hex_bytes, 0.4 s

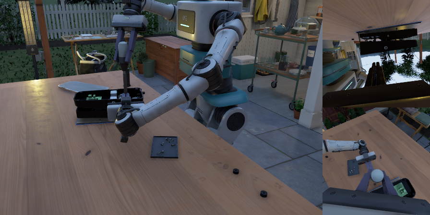R -147 222 1017, -18 86 -47, -93 1 38, 37. L -142 376 1021, -13 0 99, -99 0 -13, 3. Base. Camera 1282, 0 38 92, 100 0 0

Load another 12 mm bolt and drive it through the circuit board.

8237FF7C7800800800CA8800800800800800800FFF800800800
